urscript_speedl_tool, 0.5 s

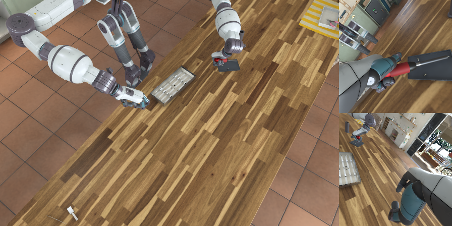R -169 1185 745, 0 100 0, 100 0 -8, 17, tips 25 32 133, 26 85 135, 9 55 93. L 320 1407 1178, 2 95 -30, 64 -25 -73, 0, tips 84 -118 98, 31 -41 84, 7 -41 72. Base. Camera 1469, 0 86 51, 100 0 0

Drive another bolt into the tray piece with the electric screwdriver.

speedl(in_tool([0.000, 0.000, 0.000, 0.00, 0.00, 0.00]), a=5) # right
rq_move(218) # right
set_thumb([0.000, 0.000, 0.000]) # right
set_index([0.000, 0.000, 0.000]) # right
set_middle([0.000, 0.000, 0.000]) # right
speedl(in_tool([-0.003, -0.001, -0.002, 0.00, 0.00, 0.00]), a=5) # left
rq_move(255) # left
set_thumb([0.000, 0.000, 0.000]) # left
set_index([0.000, 0.000, 0.000]) # left
set_middle([0.000, 0.000, 0.000]) # left
set_base([0.000, 0.000, 0.000])
